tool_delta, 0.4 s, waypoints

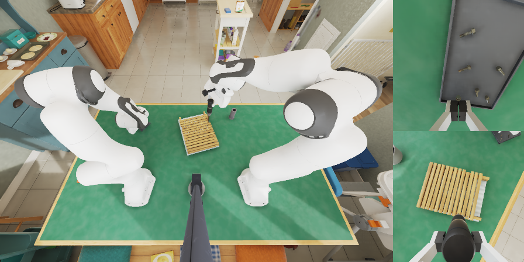R 92 631 577, -41 88 -23, -49 0 87, 36. L -428 866 544, 0 100 0, 42 0 91, 2. Head 0 60. Camera 1656, 0 87 50, 100 0 0

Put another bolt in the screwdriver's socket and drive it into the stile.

R498499505501501499490 L500500500500500499498 E500500
